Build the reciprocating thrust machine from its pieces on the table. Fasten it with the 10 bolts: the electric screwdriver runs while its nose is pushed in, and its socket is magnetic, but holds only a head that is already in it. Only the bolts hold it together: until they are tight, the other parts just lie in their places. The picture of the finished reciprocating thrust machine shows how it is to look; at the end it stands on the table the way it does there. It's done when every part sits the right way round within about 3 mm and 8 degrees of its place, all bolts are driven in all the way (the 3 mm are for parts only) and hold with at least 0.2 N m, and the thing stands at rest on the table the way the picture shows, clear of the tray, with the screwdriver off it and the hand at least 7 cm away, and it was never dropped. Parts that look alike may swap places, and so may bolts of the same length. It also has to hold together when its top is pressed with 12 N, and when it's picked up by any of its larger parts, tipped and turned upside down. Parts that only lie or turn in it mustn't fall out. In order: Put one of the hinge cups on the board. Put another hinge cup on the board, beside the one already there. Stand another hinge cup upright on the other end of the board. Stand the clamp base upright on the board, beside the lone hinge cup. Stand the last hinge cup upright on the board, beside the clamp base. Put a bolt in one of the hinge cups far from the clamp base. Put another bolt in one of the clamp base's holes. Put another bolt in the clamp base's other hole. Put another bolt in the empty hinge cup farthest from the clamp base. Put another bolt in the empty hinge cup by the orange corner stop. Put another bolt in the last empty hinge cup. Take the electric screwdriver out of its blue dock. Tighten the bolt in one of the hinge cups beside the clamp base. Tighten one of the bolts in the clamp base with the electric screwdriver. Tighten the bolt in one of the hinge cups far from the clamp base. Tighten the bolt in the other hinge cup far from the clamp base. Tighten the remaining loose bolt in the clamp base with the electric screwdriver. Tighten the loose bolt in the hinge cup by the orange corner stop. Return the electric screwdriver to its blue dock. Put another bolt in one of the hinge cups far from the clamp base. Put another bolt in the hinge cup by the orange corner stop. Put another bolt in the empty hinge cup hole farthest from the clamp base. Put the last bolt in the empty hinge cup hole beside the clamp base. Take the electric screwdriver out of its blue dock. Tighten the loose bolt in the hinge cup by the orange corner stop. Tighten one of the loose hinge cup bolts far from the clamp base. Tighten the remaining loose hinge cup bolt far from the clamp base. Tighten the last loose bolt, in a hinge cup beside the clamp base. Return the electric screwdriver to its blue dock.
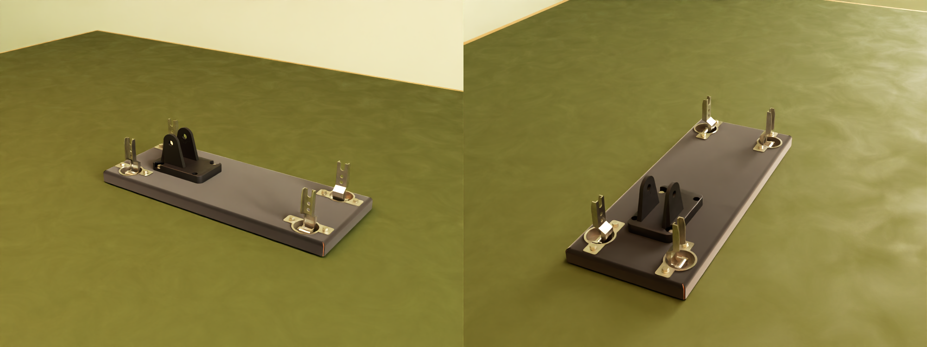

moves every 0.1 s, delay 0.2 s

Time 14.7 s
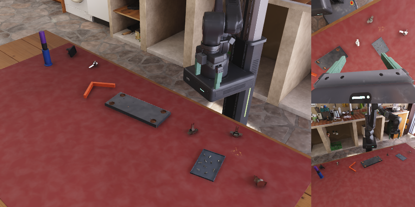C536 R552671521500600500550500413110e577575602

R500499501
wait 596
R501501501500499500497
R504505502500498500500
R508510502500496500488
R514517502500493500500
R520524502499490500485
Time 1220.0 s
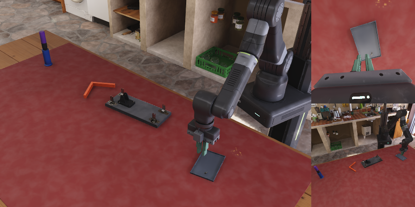C536 R549727475501600499575498434012e596600518

R506513488501506501497
R503513494
R501510499499501500500
R500506501499501500506
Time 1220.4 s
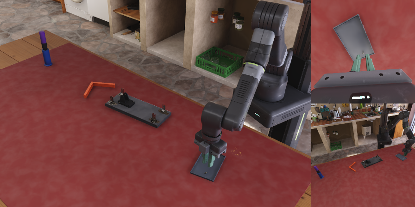C536 R552731469500600501568501427015e597604512

hold
R501500501
hold
hold
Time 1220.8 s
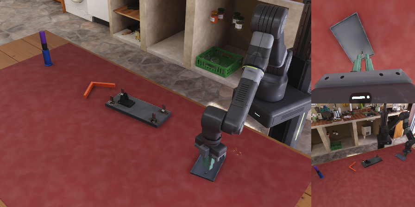C536 R552734468500600500567500426011e597606511

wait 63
R500500501
R499503501500501500500
R498507501500502500500
R497512501500503500500
R497515501500503500500
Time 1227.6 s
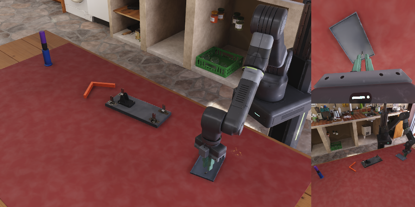C536 R551736468500600500566500425011e596607510

R498513501
R499509501
R500506501
R500504500
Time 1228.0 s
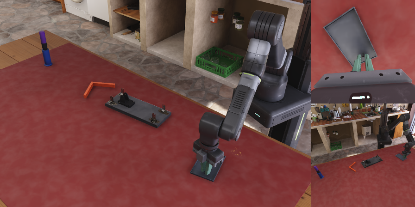C536 R550741469500600500564500423011e594610508

hold
hold
R500499501499501500489
hold
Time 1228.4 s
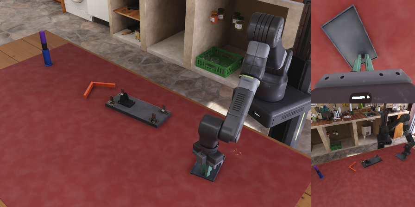C536 R550743468500600500564500423011e593612507

R501499501500500500500
R501499501
hold
hold
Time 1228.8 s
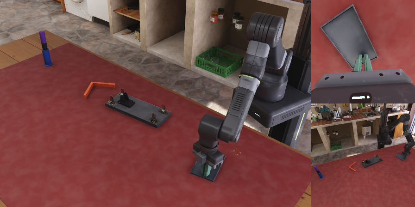C536 R550743468500600500564500423006e593612507

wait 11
R500497501
R500495502
R500494502500504500500
R501493503500508500500
R501493504500514500500
